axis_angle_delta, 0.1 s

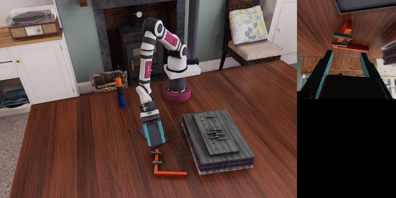R 414 -241 834, 79 1 -62, 3 100 5, 52. Camera 1127 -416 1604, -79 17 -59, 25 97 -5

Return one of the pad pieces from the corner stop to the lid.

position: 0.2 0.2 0.0; rotation: 0.17 -0.05 0.98 10.4; gripper: 4.8
